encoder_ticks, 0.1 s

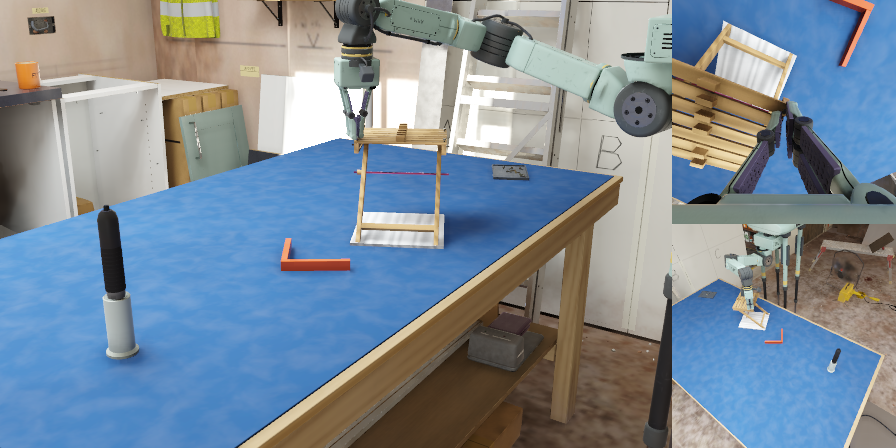R joints 9 107 -82 75 -78 102 -72, 737 288 227, 3 -1 -100, 65 76 1, 5. Torso joints 621. Base. Camera -122 1554 529, 56 -77 -32, -81 -58 -1
2155,3263,1120,2903,1165,3210,1232,5,621,0,0,2048

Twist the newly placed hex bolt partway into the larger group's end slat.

2151,3265,1113,2896,1170,3212,1286,0,620,0,0,2048
